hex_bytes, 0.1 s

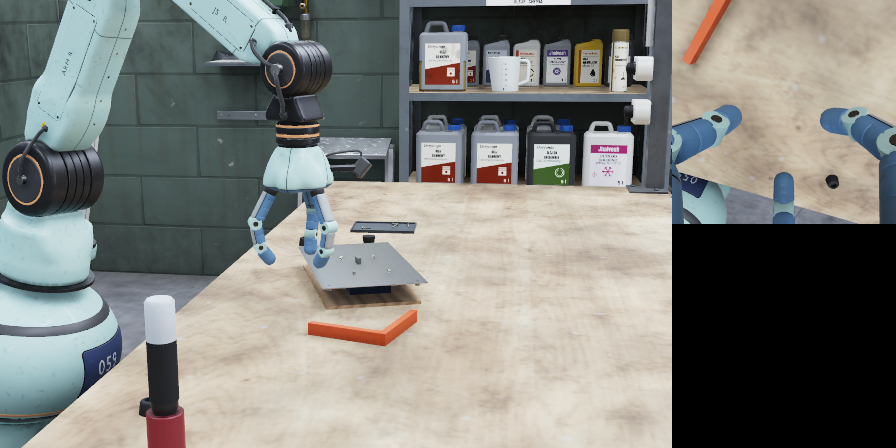R -54 315 1277, 0 100 -1, -29 -1 -96, 68, tips 0 -45 147, 34 20 147, -36 21 147. Base. Camera 1244, 0 21 98, 100 1 0

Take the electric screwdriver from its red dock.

7F39067B98167E979DBC18008A67DA74B79E7C08B47917C0800800800
